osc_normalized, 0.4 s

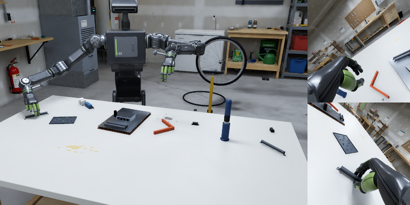R 415 -576 778, 14 9 -99, 84 52 17, 14, tips 15 32 124, 24 61 126, 6 62 125, -10 40 66, -21 39 59. L 521 236 1027, 33 -10 -94, -91 24 -34, 16, tips 15 -32 124, 24 -62 126, 7 -62 125, -10 -40 66, -21 -39 59. Base. Camera 2054 76 1476, -93 6 -36, 6 100 0

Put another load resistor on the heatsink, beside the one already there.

[0.001, 0.000, -0.002, 0.000, 0.000, 0.000, 1.00, 0.010, 0.096, -0.032, -0.013, -0.057, -0.016, -0.006, -0.051, -0.018, 0.000, -0.001, -0.016, -0.001, 0.000, -0.014, 0.002, 0.000, -0.001, 0.000, 0.000, 0.000, 0.68, 0.000, 0.000, 0.000, 0.000, 0.000, 0.000, 0.000, 0.000, 0.000, 0.000, 0.000, 0.000, 0.000, 0.000, 0.000, 0.000, 0.000, 0.000]
